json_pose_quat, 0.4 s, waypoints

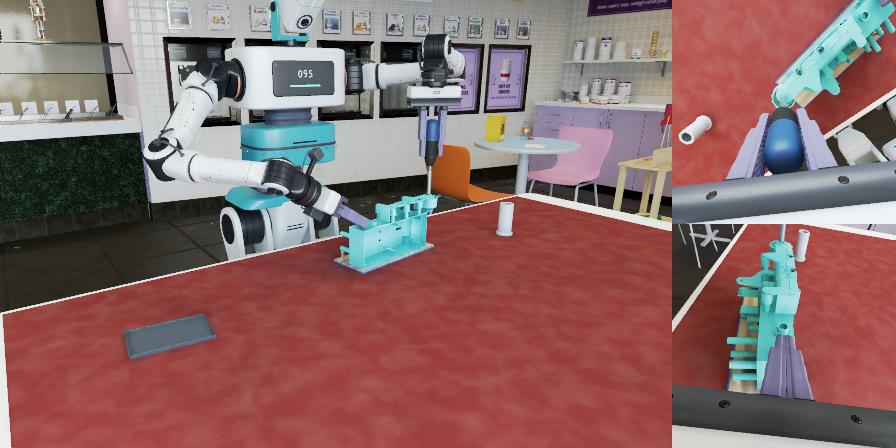R 489 -58 120, 0 85 -53, 100 0 0, 0. L 461 190 263, -1 1 -100, -50 -87 0, 34. Base. Camera 1365 -744 462, -78 54 -30, 57 82 -1
{"right": {"position": [0.489, -0.058, 0.120], "rotation": [0.343, -0.619, -0.618, -0.342], "gripper": 0.000}, "left": {"position": [0.461, 0.190, 0.263], "rotation": [0.002, -0.966, 0.258, 0.004], "gripper": 0.034}, "base": [0.000, 0.000, 0.000]}

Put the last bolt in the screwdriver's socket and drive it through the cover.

{"right": {"position": [0.489, -0.058, 0.111], "gripper": 0.004}, "left": {"position": [0.462, 0.189, 0.254], "gripper": 0.024}}
